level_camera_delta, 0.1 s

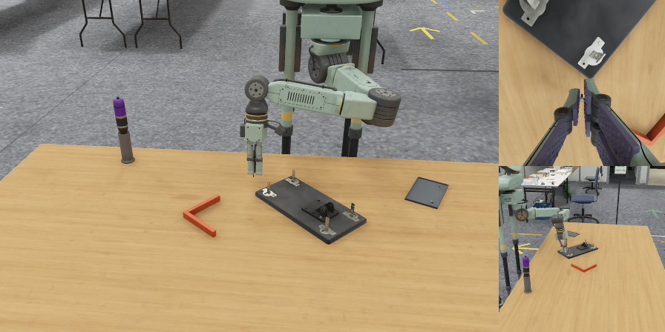R 12 710 1226, -3 98 -19, -21 -19 -96, 5. Base. Camera 788, 0 50 87, 100 1 0

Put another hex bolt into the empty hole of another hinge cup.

R511497504509467498495 B500500500
